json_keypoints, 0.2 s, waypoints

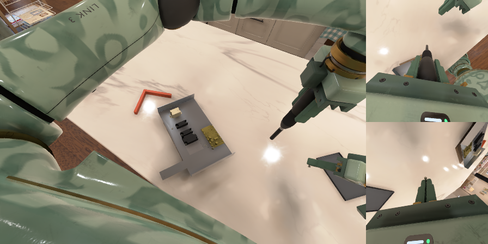R 460 -238 101, 26 63 -73, -34 77 54, 2. L 447 -95 296, 0 1 -100, -96 -29 -1, 34. Base. Head 28 58. Camera 127 32 600, 47 25 -85, 47 -88 0
{"right": {"points": [429.4, -313.7, 188.3, 464.1, -246.4, 94.6, 456.7, -229.7, 106.4]}, "left": {"points": [446.6, -95.6, 415.6, 421.1, -102.4, 295.5, 472.9, -86.6, 295.8]}, "base": [0.0, 0.0, 0.000], "head": [0.490, 1.011]}

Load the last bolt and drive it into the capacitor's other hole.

{"right": {"points": [420.4, -297.5, 182.8, 455.3, -220.4, 97.2, 455.6, -206.9, 111.8]}, "left": {"points": [447.0, -95.7, 416.1, 426.1, -101.0, 296.0, 468.7, -88.1, 296.3]}, "head": [0.489, 1.011]}
